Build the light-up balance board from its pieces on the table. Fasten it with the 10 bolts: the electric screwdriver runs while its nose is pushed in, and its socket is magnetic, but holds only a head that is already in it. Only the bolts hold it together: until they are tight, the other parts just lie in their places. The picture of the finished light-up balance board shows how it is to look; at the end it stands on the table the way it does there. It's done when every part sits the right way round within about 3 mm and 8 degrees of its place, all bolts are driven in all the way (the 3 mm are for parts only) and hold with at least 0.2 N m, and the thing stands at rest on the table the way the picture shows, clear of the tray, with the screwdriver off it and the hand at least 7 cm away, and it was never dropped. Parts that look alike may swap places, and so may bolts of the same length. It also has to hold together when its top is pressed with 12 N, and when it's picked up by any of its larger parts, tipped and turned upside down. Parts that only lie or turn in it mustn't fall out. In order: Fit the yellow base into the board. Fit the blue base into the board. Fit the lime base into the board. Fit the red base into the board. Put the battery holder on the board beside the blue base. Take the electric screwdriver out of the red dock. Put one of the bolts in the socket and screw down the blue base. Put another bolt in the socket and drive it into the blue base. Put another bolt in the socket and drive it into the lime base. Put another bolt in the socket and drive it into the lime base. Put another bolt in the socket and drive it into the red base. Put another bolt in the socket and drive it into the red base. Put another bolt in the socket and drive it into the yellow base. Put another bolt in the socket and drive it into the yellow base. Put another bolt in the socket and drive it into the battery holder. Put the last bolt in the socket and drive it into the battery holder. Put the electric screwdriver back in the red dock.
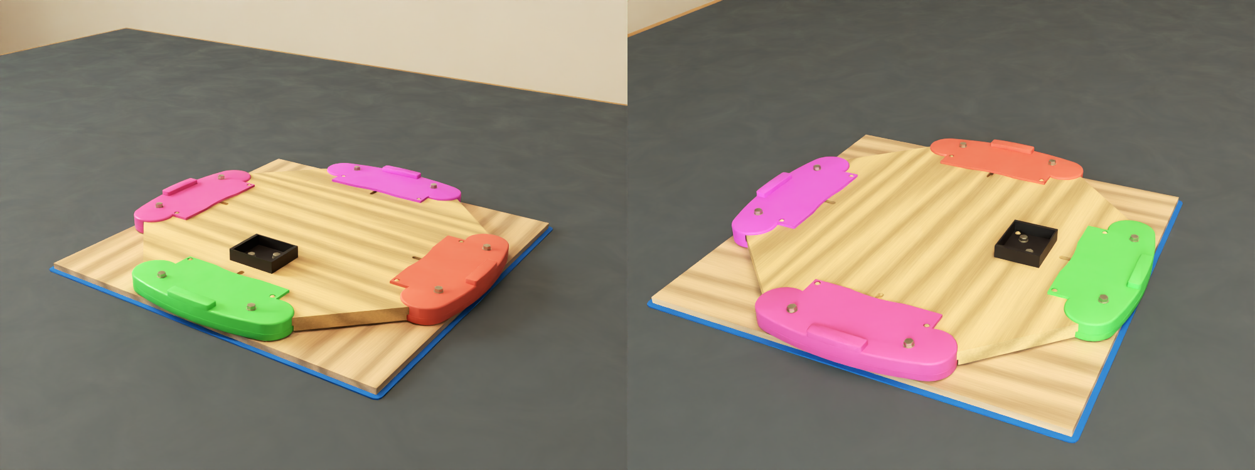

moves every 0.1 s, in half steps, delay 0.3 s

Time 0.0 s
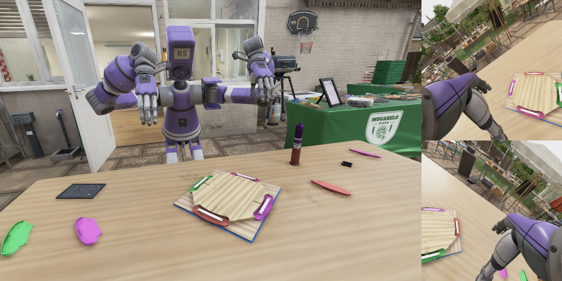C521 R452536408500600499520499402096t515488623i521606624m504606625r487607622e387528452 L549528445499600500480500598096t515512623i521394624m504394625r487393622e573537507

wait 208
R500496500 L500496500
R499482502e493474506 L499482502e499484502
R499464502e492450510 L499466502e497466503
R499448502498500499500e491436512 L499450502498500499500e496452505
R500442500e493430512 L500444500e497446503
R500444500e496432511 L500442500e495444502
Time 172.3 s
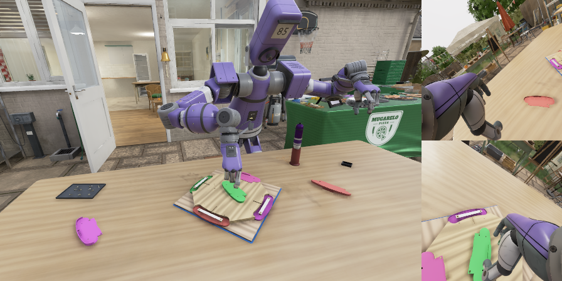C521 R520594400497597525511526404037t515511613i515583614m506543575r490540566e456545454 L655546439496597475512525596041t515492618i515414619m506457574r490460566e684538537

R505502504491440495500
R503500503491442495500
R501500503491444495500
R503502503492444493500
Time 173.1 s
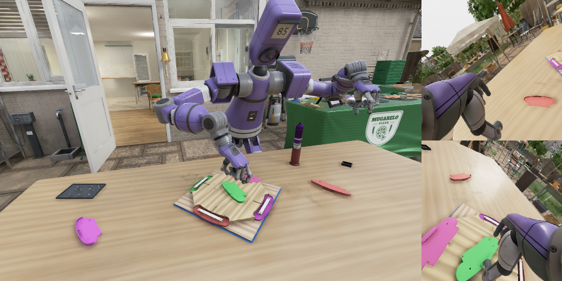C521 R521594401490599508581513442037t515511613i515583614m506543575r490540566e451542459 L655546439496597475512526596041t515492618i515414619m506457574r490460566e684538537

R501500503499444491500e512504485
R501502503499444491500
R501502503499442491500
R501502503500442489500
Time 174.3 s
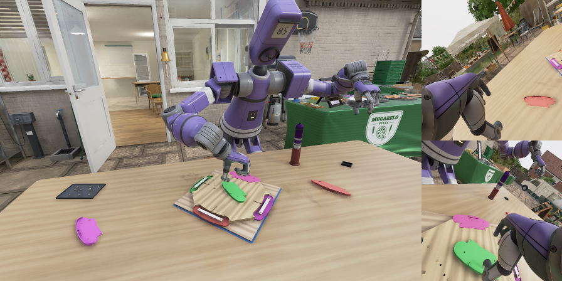C521 R522595402504600502590495544037t515511613i515583614m506543575r490540566e462549449 L655546439496597475512525596041t515492618i515414619m506457574r490460566e683538537

hold
hold
hold
hold
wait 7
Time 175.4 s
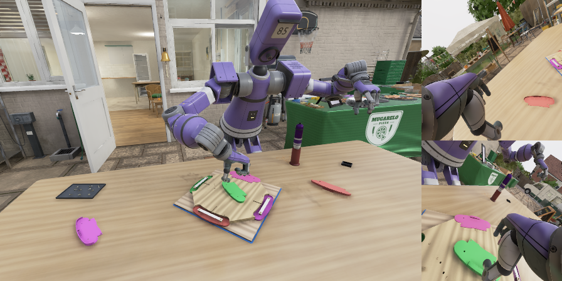C521 R522595402505600503589495546037t515511613i515583614m506543575r490540566e463549448 L655546439496597475512525596041t515492618i515414619m506457574r490460566e683538537

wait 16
R497506501
R495514502499502502500
R490524505497506501500
R487532506498508499500
R487536506500508500500
R490534505500506500500
R495526502
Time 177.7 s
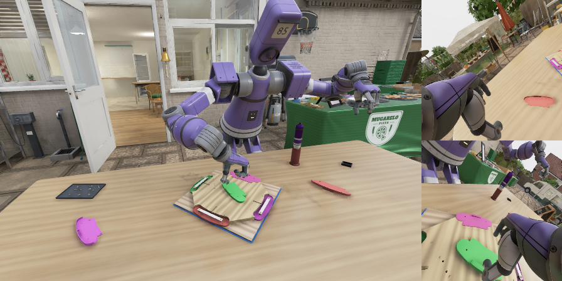C521 R521599403504600502590496543037t515511613i515583614m506543575r490540566e461550450 L655546439496597475513525596041t515492618i515414619m506457574r490460566e683538537

R497520501
R500512500
hold
hold
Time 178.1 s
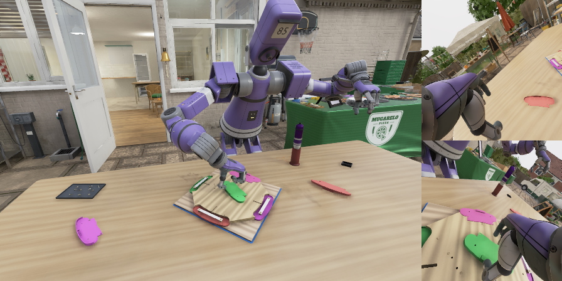C521 R519605403504600502591495540037t515511613i515583614m506543575r490540566e460551452 L655546439496597475512526596041t515492618i515414619m506457574r490460566e683538537

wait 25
R500504500500502500500
R500510500
R500514500
R500514500
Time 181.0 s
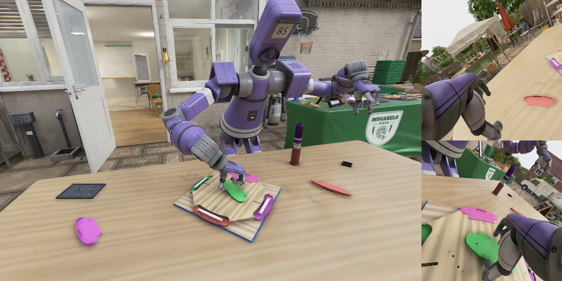C521 R519606403504600502592495540037t515511613i515583614m506543575r490540566e461552452 L655546439496597475512525596041t515492618i515414619m506457574r490460566e683538537

R500510500
R499510502
R499508502
Rt500499501
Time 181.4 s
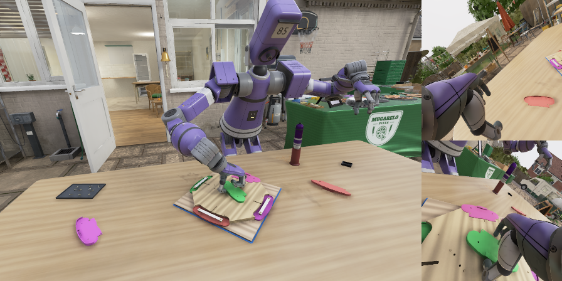C521 R519608403504600501592495540037t515511612i515583614m506543575r490540566e461552452 L655546439496597475512526596041t515492618i515414619m506457574r490460566e683538537

Rt500499502
hold
R500506500
hold
Rt500498502
Re508524507
hold
